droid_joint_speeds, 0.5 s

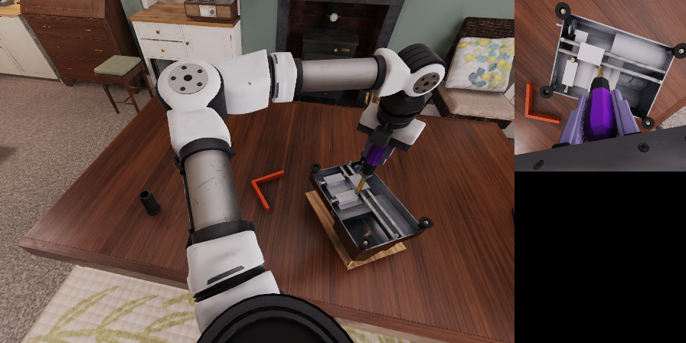R joints -35 108 84 107 77 83 -42, 707 -187 291, 14 -8 -99, -52 -86 0, 29. Torso joints 664. Base. Head 11 48. Camera 248 15 694, 66 13 -74, 19 -98 0

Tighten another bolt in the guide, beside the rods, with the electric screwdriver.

[0.00, -0.02, 0.03, 0.02, 0.03, -0.03, -0.01, 0.85, 0.000, 0.000, 0.000, 0.000, 0.00, 0.00]
